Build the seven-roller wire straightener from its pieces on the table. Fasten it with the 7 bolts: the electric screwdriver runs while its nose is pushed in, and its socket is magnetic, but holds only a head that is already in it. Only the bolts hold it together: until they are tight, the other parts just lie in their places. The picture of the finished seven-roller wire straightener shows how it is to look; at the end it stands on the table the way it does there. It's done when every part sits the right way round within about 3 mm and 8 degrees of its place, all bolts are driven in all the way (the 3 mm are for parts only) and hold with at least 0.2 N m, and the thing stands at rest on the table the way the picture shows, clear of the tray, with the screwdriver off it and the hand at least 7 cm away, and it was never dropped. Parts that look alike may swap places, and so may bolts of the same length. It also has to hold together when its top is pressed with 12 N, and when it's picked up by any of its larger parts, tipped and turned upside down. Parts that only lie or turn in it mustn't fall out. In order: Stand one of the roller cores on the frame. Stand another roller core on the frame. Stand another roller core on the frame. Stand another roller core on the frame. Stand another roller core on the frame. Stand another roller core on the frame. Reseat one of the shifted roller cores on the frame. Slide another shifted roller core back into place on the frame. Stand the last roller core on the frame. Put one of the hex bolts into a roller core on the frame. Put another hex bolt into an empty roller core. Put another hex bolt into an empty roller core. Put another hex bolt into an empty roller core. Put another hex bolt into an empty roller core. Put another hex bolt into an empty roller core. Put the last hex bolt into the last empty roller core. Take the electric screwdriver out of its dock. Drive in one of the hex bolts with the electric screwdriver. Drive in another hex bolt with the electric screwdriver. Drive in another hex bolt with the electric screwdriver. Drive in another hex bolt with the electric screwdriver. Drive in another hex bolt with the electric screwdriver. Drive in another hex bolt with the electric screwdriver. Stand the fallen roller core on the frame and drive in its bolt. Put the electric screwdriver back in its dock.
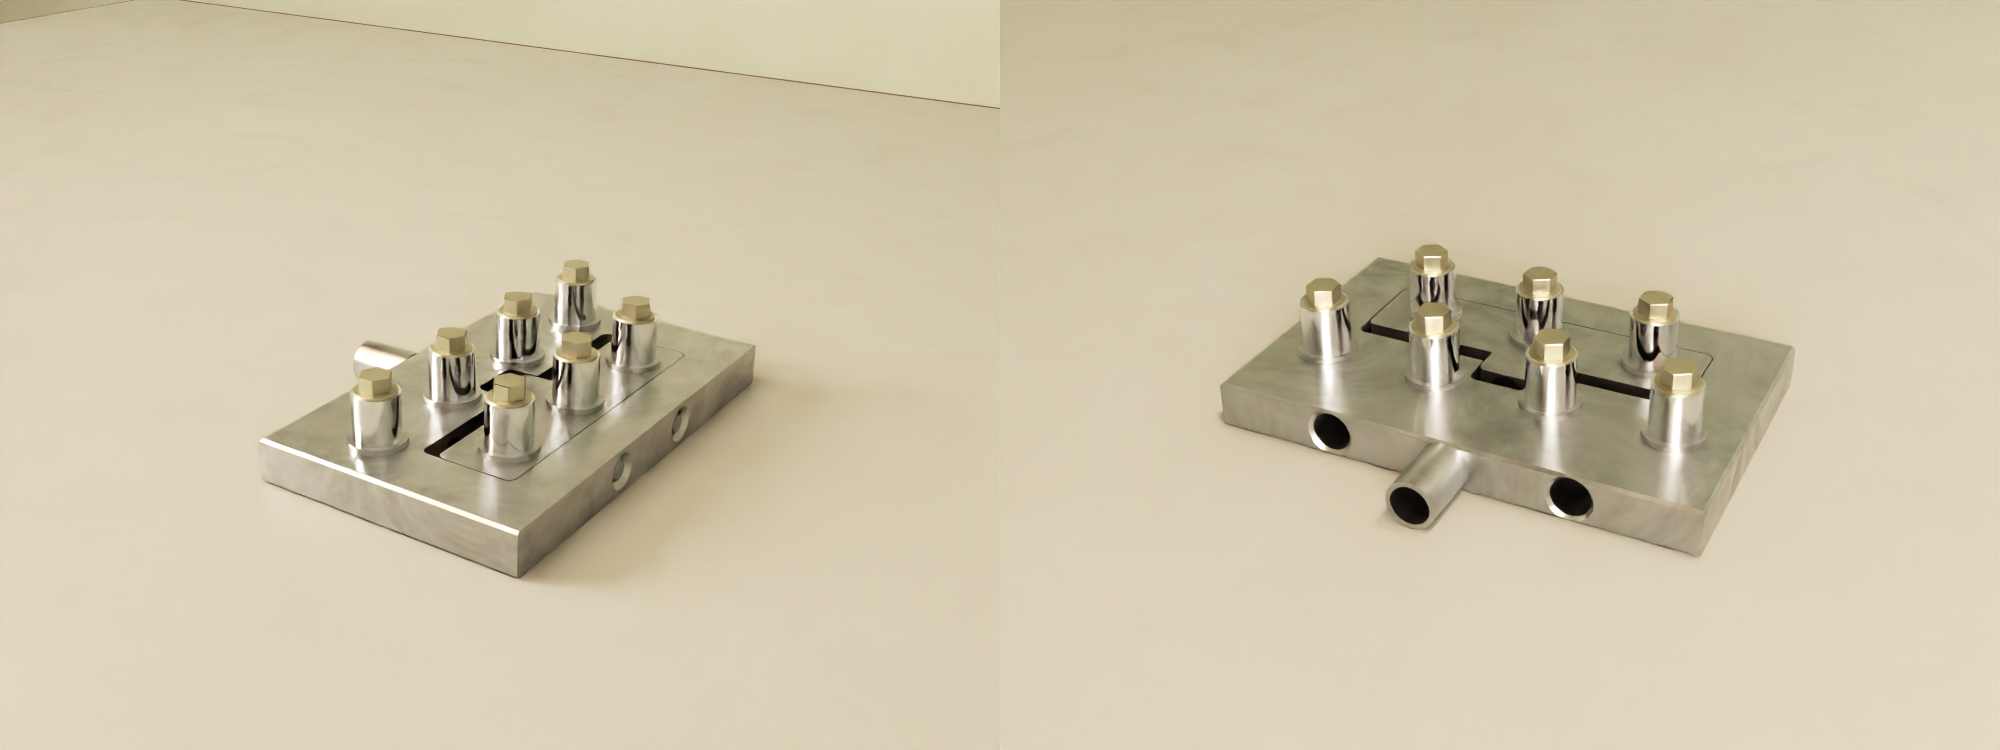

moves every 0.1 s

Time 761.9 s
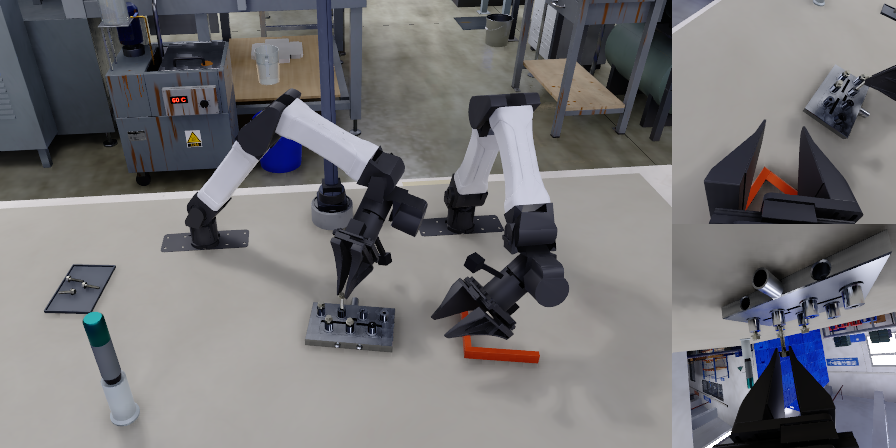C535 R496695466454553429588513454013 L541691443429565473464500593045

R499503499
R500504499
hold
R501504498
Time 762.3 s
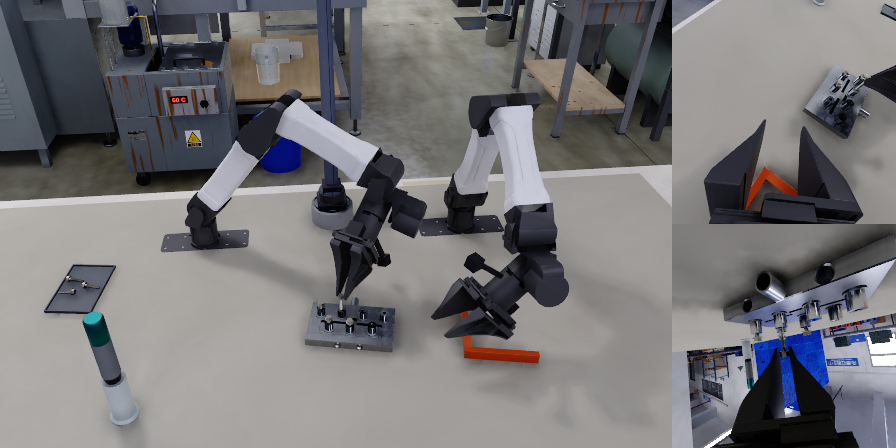C535 R496696467454553429588514454013 L541691443429565473464500593045

hold
hold
hold
hold
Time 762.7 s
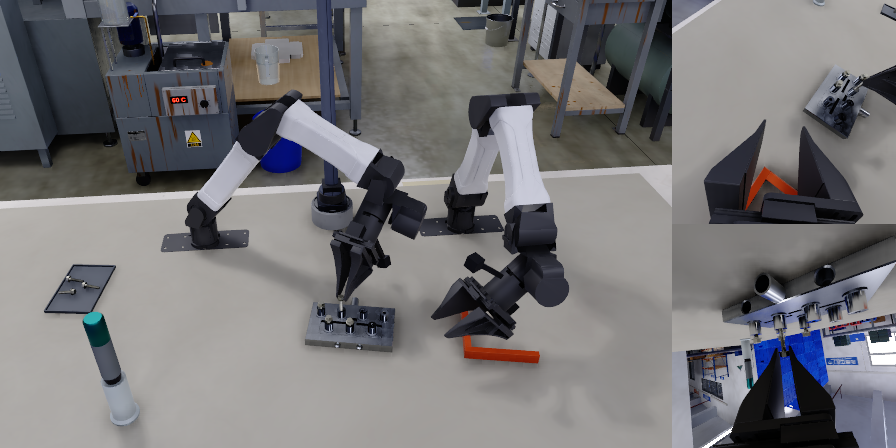C535 R496696466454553428588514454013 L541691443429565473464500593045

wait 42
R501502499
R501504500
R502506500
R502508500
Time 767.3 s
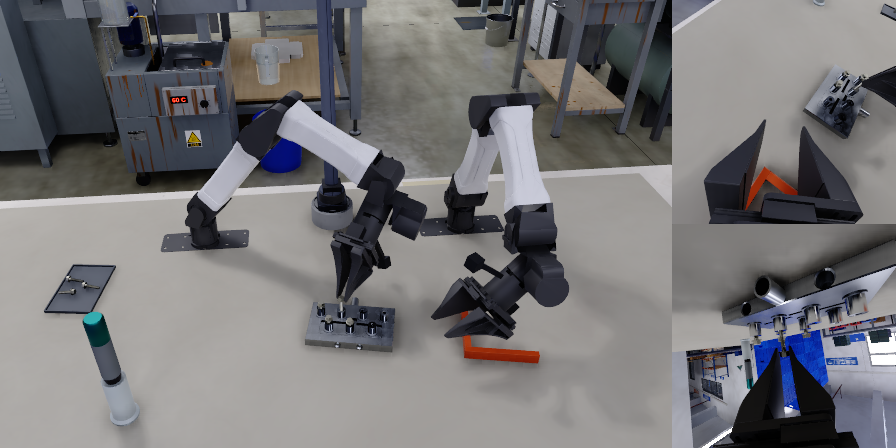C535 R496697467454553428588514454013 L541691443429565473464500593045

R502510500
R501510500
R501510500
R501509499
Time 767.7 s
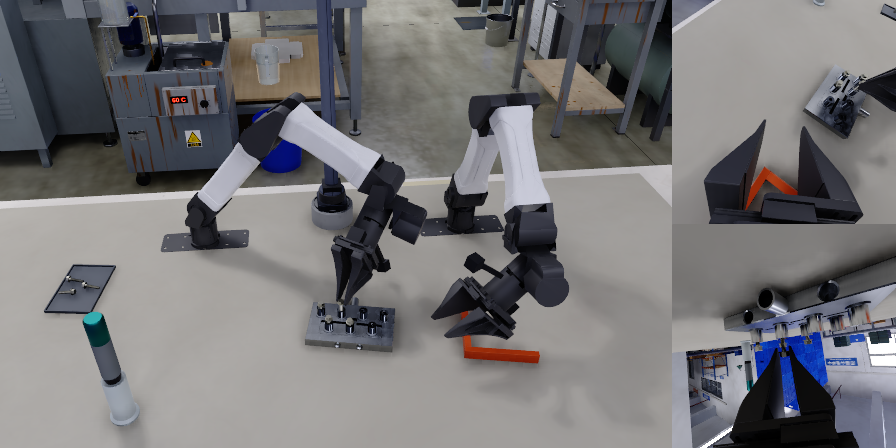C535 R496699467454552428588515454013 L541691443429565473464500593045

R501508499
hold
hold
hold
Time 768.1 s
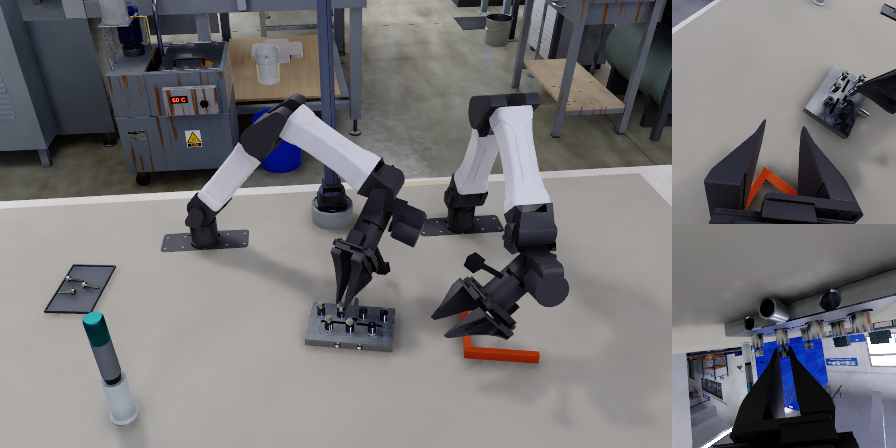C535 R496701467454552428588514454013 L541691443429565473464500593045

hold
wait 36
R501502499499500500515
R501502499499500500507
hold
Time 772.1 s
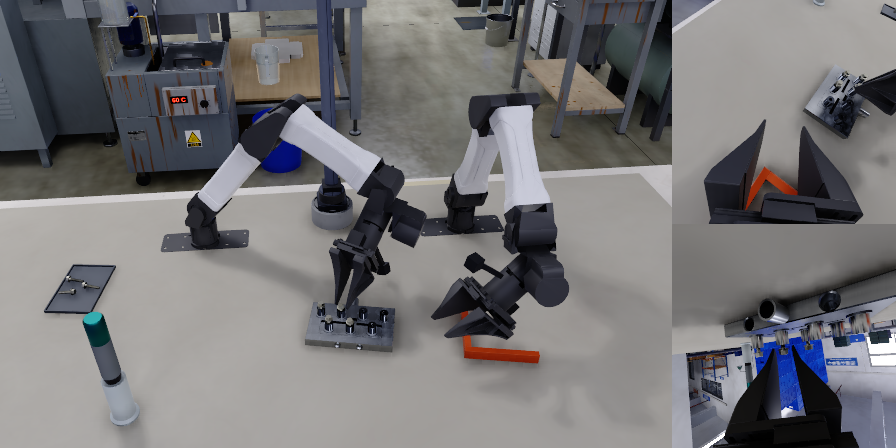C535 R496701467454552428588514454021 L541691443429565473464500593045

hold
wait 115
R501500499
R501498499
R501495499
